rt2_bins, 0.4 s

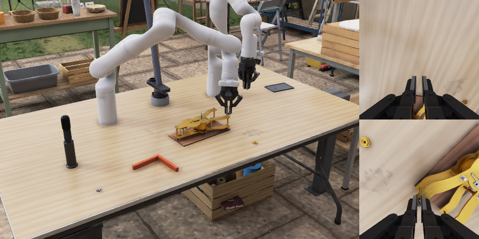R 453 115 108, 2 -1 -100, -66 -75 -1, 6. L 365 293 170, 0 -1 -100, 97 26 0, 10. Camera 1775 -952 876, -77 47 -44, 52 85 -1

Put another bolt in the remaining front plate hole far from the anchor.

0 129 128 126 128 128 128 255 128 128 128 128 128 128 225
